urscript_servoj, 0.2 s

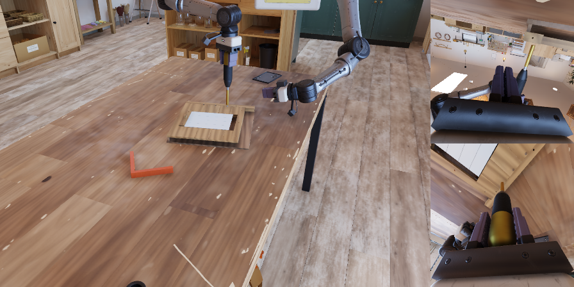R joints 74 51 -89 112 -104 83 -75, 471 -236 225, 1 0 -100, -69 -73 -1, 36. L joints 38 12 -64 64 121 -65 82, 444 -77 90, -38 -90 -23, 92 -38 -1, 2. Torso joints 416. Base. Camera 1817 -128 650, -85 -10 -51, -12 99 0
servoj([1.2984, 0.8906, -1.5600, 1.9564, -1.8190, 1.4510, -1.3022]) # right
rq_move(158) # right
servoj([0.6563, 0.2149, -1.1113, 1.1211, 2.1135, -1.1370, 1.4280]) # left
rq_move(250) # left
set_torso([0.416])
set_base([0.000, 0.000, 0.0000])

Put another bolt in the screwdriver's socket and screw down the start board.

servoj([1.2920, 0.8860, -1.5627, 1.9496, -1.8258, 1.4448, -1.3031]) # right
rq_move(254) # right
servoj([0.7189, 0.1927, -1.2495, 1.1933, 1.8986, -0.8419, 1.7105]) # left
rq_move(245) # left
set_torso([0.418])
